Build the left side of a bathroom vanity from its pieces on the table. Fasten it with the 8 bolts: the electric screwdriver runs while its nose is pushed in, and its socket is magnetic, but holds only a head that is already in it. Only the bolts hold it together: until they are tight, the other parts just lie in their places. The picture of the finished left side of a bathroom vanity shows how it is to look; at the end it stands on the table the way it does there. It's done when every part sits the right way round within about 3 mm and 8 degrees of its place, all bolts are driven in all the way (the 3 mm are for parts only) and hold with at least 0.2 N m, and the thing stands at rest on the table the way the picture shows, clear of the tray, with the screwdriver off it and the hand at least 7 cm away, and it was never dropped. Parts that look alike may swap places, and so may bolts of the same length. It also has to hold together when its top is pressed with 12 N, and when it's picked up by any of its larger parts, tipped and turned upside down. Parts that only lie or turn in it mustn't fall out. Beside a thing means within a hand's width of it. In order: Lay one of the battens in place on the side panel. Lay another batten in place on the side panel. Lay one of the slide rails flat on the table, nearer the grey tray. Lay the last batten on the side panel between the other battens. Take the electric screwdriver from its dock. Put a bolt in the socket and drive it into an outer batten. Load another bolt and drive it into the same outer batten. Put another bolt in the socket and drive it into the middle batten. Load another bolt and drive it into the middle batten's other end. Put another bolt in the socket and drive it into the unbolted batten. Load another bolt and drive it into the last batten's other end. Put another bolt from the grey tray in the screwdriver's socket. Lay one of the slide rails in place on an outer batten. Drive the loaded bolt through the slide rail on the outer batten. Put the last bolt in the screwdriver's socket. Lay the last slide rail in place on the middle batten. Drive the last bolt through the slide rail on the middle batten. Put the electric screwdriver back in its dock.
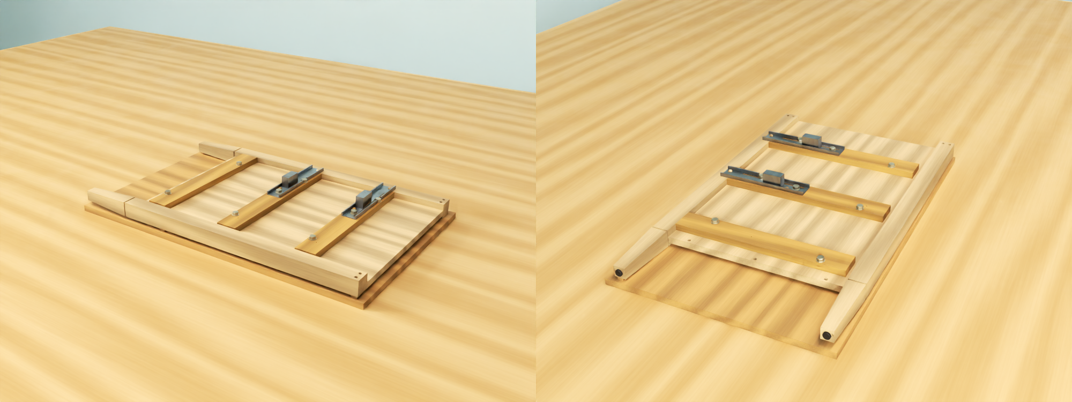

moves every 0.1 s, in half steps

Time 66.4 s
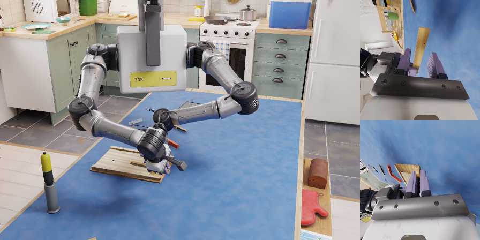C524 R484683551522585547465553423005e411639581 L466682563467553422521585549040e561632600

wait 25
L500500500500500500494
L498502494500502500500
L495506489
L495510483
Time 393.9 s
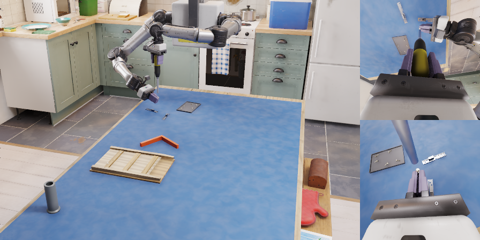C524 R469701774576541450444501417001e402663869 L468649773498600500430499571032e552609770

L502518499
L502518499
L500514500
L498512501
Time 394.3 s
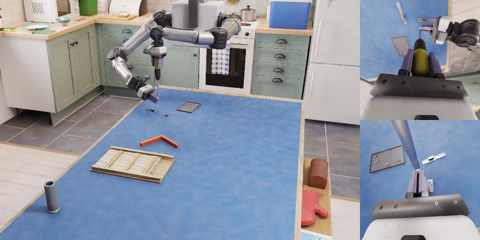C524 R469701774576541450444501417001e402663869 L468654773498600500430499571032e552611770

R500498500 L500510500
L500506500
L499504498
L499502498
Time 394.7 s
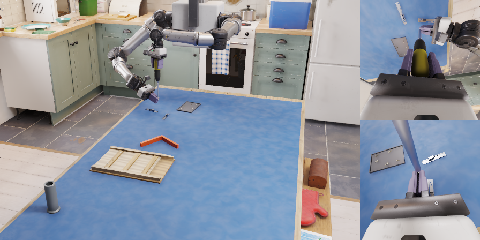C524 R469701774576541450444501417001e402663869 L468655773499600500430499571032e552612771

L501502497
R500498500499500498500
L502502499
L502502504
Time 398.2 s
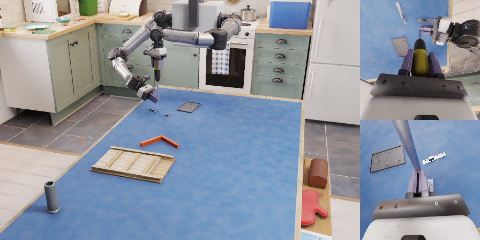C524 R469701774576541450444501417001e402663869 L468655773498600500430499571032e552613770

L501500502
hold
L499500503
hold
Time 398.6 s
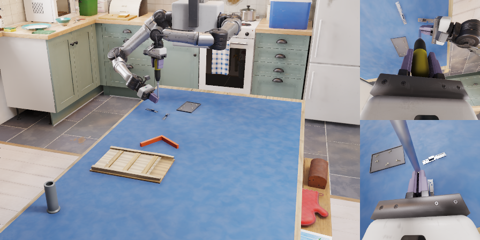C524 R469701774576541450444501417001e402663869 L468655773499600499430499571032e552613770

hold
L500500500
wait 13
L500500500502506499500
L499500498502514499500
L498502496502522499500
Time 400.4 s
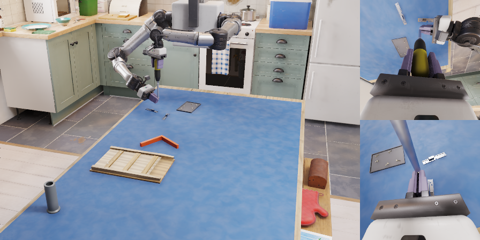C524 R469701774576541450444501417001e402663869 L468655773499600500433499575032e552613771

L499500498500526500500
L499500498500530500500
L499500498500532500500
L500502500500532500500
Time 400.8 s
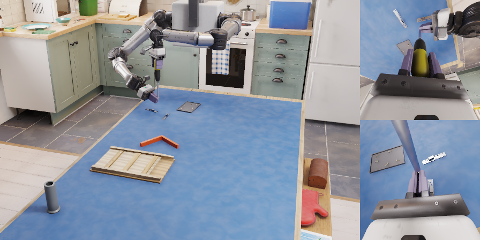C524 R469701774576541450444501417001e402663869 L468656773499600501451499587032e552613771

L500500500500532500500e502494499
L500500500500532500500
L500500500500530500500
L500500500500518500500
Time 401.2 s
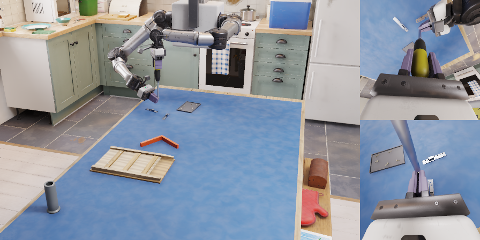C524 R469701774576541450444501417001e402664869 L469656774499600501474499596032e552612771

L500500500500498500500
L500500500500490500500
hold
L500500500500498500500
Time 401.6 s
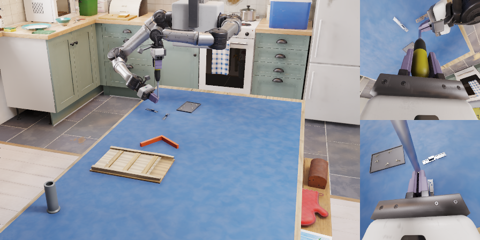C524 R469701774576541450444501417001e402664869 L469656774499600501472499596032e552612771

hold
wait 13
L500500500500502500500
L500500500500510500500
L500500500500520500500
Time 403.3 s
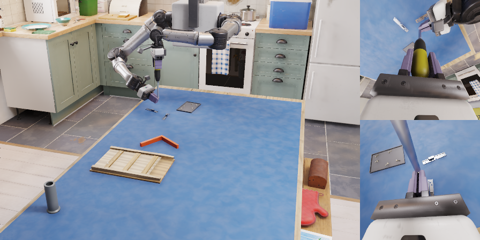C524 R469701774576541450444501417001e402664869 L469656774499600501474499597032e552612770

L500500500500526500500
L500500500500528500500
L500500500500530500500
L500500500500532500500
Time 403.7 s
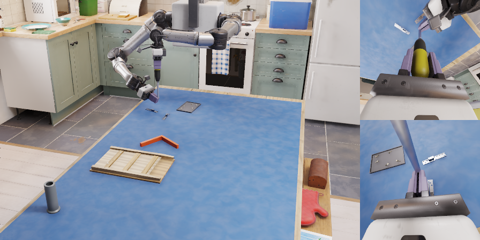C524 R469701774576541450444501417001e402664869 L469656774499600501495499600032e552613770

L500498500500532500500
L500498500500532500500e500492500
L500498500500530500500
L499498498500524500500
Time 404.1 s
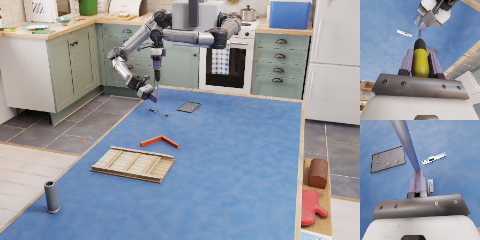C524 R469701774576541450444501417000e402663869 L470656774499600501519499598032e552612770

L500500500500508500500
L500498500500492500500
hold
L500498500498496501500
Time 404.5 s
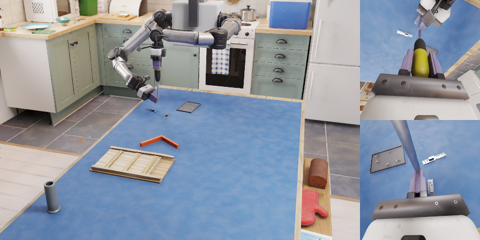C524 R469701774576541450444501417000e402663869 L470656774499600501520499598032e552612770

hold
hold
hold
L499498498
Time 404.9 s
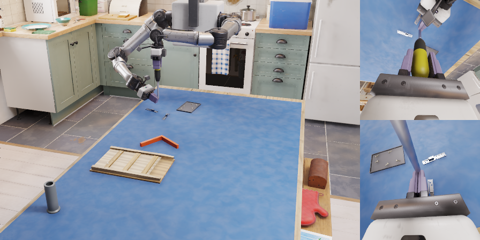C524 R469701774576541450444501417000e402663869 L470656774499600501520500598032e552612770

hold
hold
hold
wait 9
L499498498500498500500
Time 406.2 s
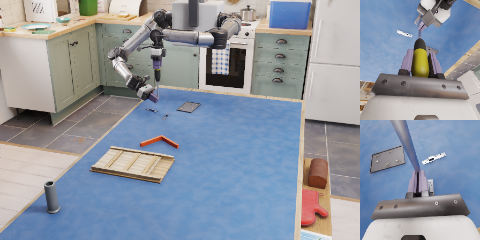C524 R469701774576541450444501417001e402663869 L470656774499600501520499598032e552612770

L499496498500490500500
L500496500498480501500
L500496500498478501500
L499498498500478500500
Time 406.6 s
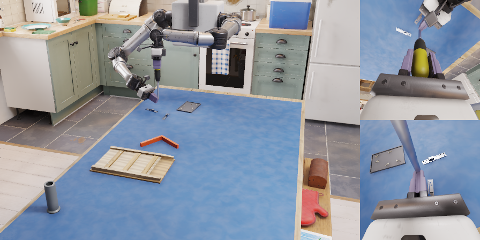C524 R469701774576541450444501417000e402663869 L469656774499600501508499600032e552612770

L499498498500478500500
L500498500498478501500
L500498500
hold
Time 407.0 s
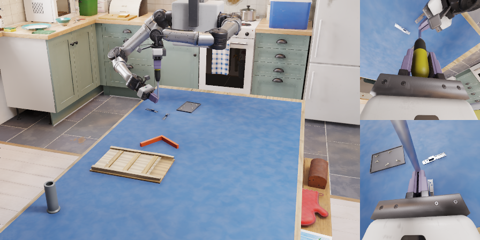C524 R469701774576541450444501417001e402663869 L469656774499600501494499600032e552612771

hold
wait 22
R500502500500500500514
R500502500500500500508
hold
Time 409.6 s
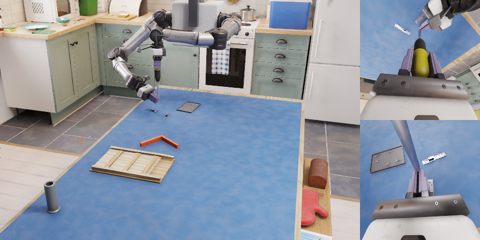C524 R469701774576540449444501417001e402663869 L469656774499600501494499600032e552612771

hold
hold
R499498498
L500496500
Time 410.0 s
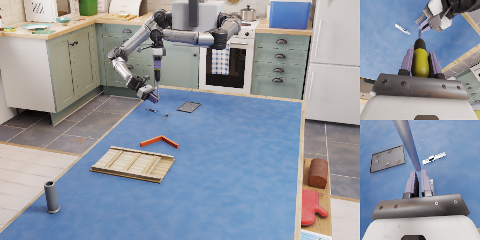C524 R469701774576541450444501417009e402663869 L469656774499600500494500600032e552612771

R495502504503502501500 L502488499
R491506510504502500503 L507478497
R502506514513504501500 L534480492
R522504515525506502500 L563490484e563494479
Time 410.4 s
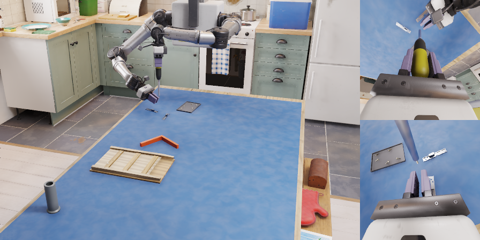C524 R468702776575544450443506418009e401662870 L472652773499600500494500600032e555611769

R533502512530508504500e481462467 L586500478
R536502513533512506500 L595502477502500499500
R534500514533514506500 L597502478
R536504517535514505500 L598508480
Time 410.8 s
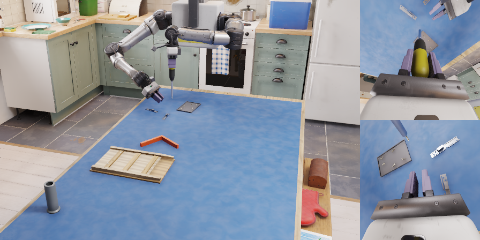C524 R475702778569557456436522427012e398654862 L492653768498600501494499600032e575611765

R538502517533514506500 L597504478
R535502515533514506500 L596502476
R534502514531516506500 L596502476
R535502515532518508500 L597504478
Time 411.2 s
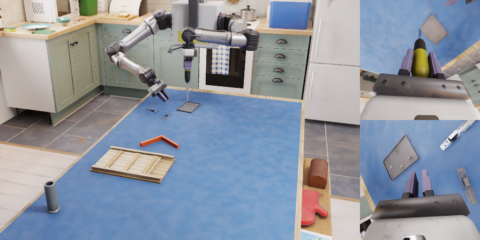C524 R483703782562570464427535441012e400653856 L513654764499600501494499600032e596613766

R536502517532518508500 L597504478e596498520
R535500515530518509500e523502466 L597502478500500500500
R534500514528520510500 L596502476e592496528
R536502517529520512500 L595504479
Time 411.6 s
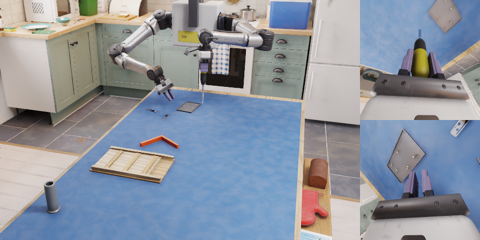C524 R491704785553581473417541461012e405654849 L535656759498600501494499600032e616613771

R537498515529520512500 L584498482
R536502513529520512500 L569502483
R535502515527520512500 L550500489
R535500515525520513500 L534500492
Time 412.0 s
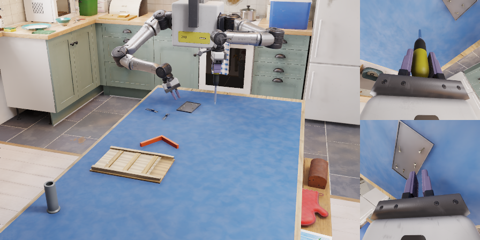C524 R499704788542590484410539484012e412656841 L550656755498600501494499600032e630613777

R535500515523522514500 L517500495
R535500515523522514500
R535500515524522516500
R535498515524522516500
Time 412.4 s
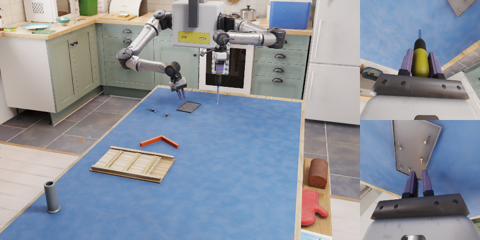C524 R507704792530595495405530506012e422657834 L552656755499600501494499600032e631613778

R535498515522524517500
R535500515520524517500
R536500517520522517500
R536498517520522517500
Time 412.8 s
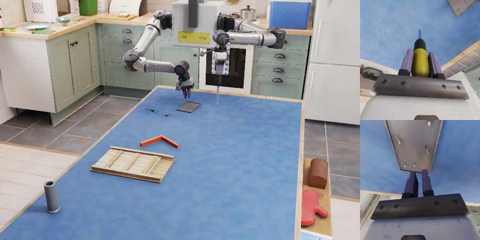C524 R514704795518598507405515527012e432658827 L552656755499600501494499600032e631613777

R530498515518520516500
R526498510513518516500
R518498507509514511500
R513500505508508508500
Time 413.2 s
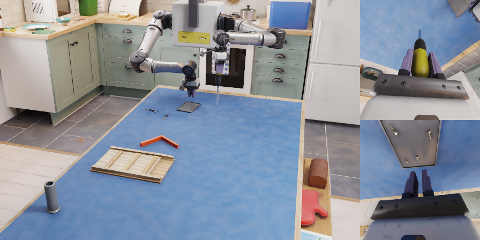C524 R520703798509598516409501540012e441659823 L552656755499600501494499600032e631613778

L500498500
R503500501
hold
hold
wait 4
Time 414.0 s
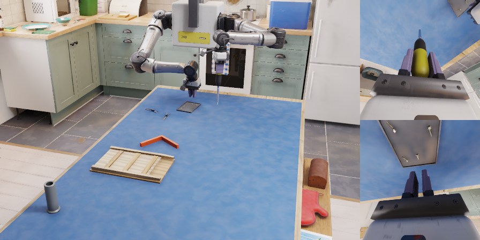C524 R521703798507598518409499542012e442659822 L552656755499600501494499600032e631613778

hold
hold
hold
hold
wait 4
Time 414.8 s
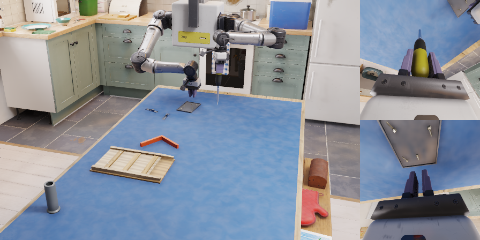C524 R521703798507598518409499542012e442659822 L552656755499600501494499600032e631613778

hold
hold
hold
hold
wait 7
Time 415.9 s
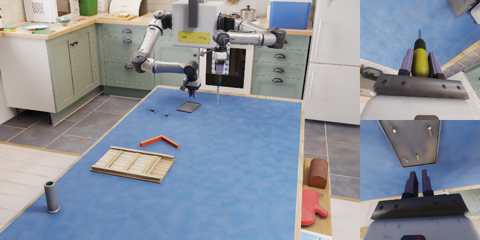C524 R521703798507598518409499542012e442659822 L552656755499600501494499600032e631613778

hold
hold
hold
hold
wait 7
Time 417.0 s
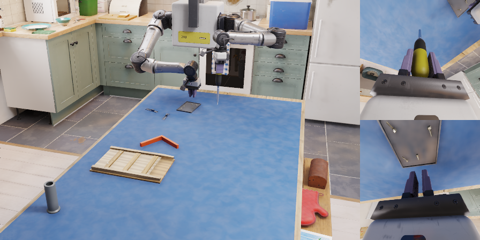C524 R521703798507598518409499542012e442659822 L552656755499600501494499600032e631613778

hold
hold
hold
hold
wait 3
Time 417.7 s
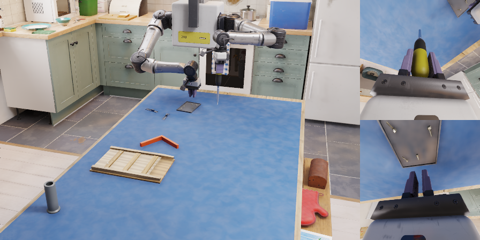C524 R521703798507598518409499542012e442659822 L552656755499600501494499600032e631613778

hold
hold
hold
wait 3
R500506500
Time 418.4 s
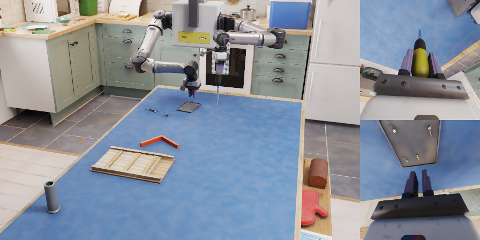C524 R521704798507598518409499542012e442659822 L552656755499600501494499600032e631613778

R499522498
R500536500500498500500
R500544500500496500500
R500544500
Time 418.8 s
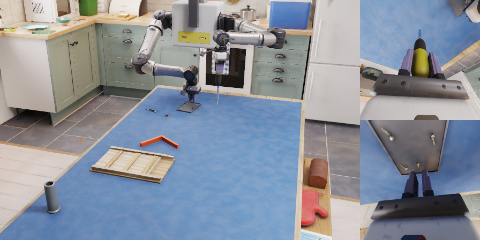C524 R521712798507598518408499540012e443661824 L552656755499600501494499600032e631613778

R500534500
R500520500
hold
hold
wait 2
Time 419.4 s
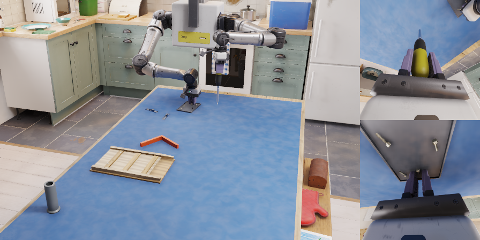C524 R521715798507598518408499540012e444663825 L552656755499600501494499600032e631613778

hold
hold
hold
hold
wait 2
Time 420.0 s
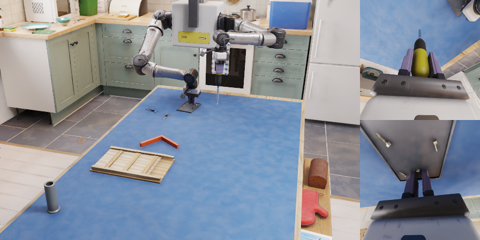C524 R521715798507598518408499540012e444663825 L552656755499600501494499600032e631613778

hold
hold
hold
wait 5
R500502500500500500487
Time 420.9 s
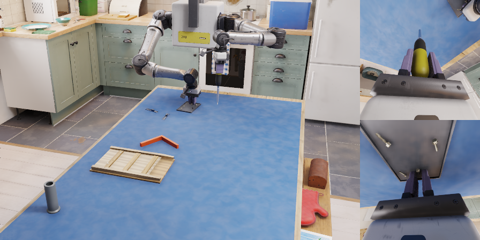C524 R521715798507598518408499540012e444663825 L552656755499600501494499600032e631613778

hold
hold
hold
hold
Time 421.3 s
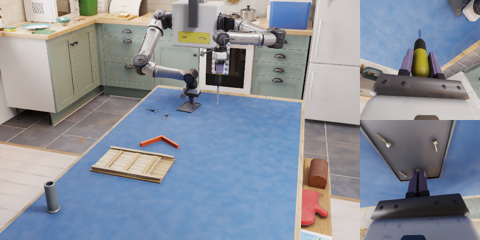C524 R521715798507598517408499540001e444663825 L552656755499600501494499600032e631613778

R500492500
R500476500
R491468495495494493500
R481474491488486488500
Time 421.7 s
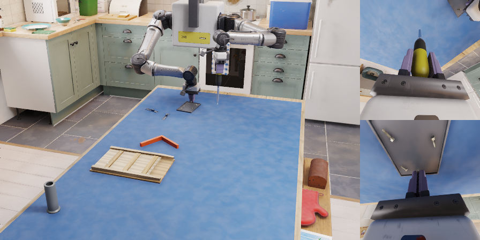C524 R520710798509598515407503537001e442662824 L553656755499600500494499600032e631613778

R473482488484480483500
R470490487482478479500
R469492483480476478500 L490498502
R467492484479476481500 L476498504
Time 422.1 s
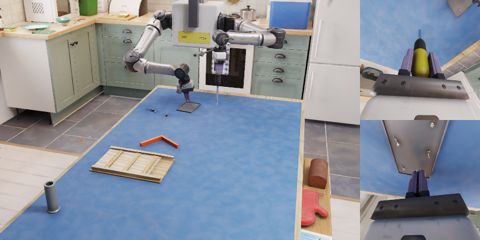C524 R513708795522597504404521518001e431660829 L551656755499600501494499600032e631613777

R468492486477478482500 L449500507
R468492486477478482500e450488530 L425500513501500502500e439498470
R468492486476478484500 L407500516
R470490485476478484500 L399498517
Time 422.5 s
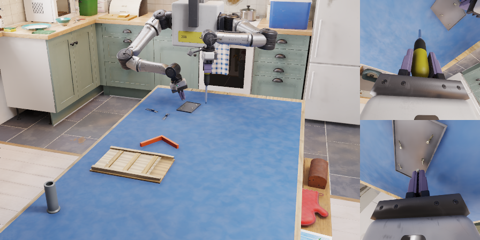C524 R506706791535593491406535497001e420657835 L534656758498600501494499600032e618613771

R470492485473480483500 L397500518
R468492486473480483500 L397500518498500501500
R467490488472480486500 L397502518e403498481
R468488486473480488500 L399500517
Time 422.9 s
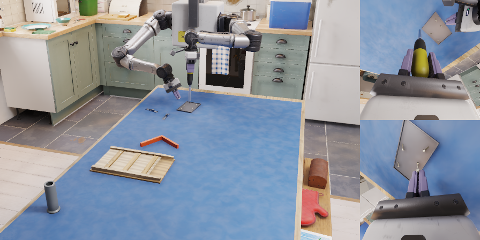C524 R499704789547586479413542475001e411656843 L511657762498600501494499600032e597614766

R468488486471480488500 L407498516
R468490486471480488500 L421498514
R468490487471482488500 L442500512
R470490485469484489500e470484532 L462500508
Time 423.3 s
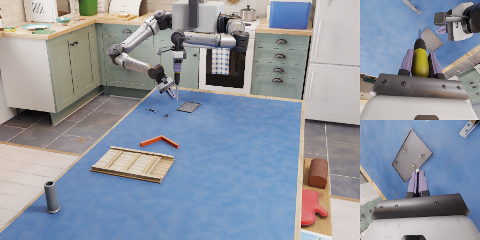C524 R492701786558575469422541453001e404654850 L496657765498600500494499600032e580614765

R468490486469484489500 L479498502
R468488486467484490500
R468490487467484490500
R470490487468484492500
